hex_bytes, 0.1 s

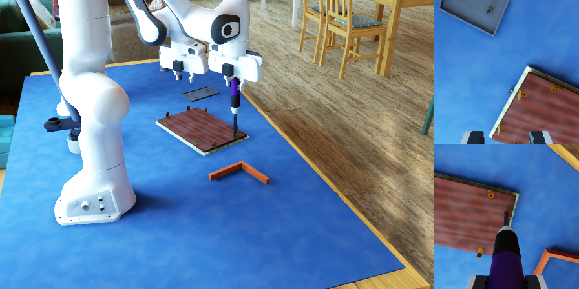R 50 545 1386, -1 100 0, 77 0 -63, 31. L -139 619 1654, 0 100 0, 88 0 -47, 40. Camera 758, -1 49 87, 100 2 0

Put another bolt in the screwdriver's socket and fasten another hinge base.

7FF800800800800800FEC80080080080080080080C
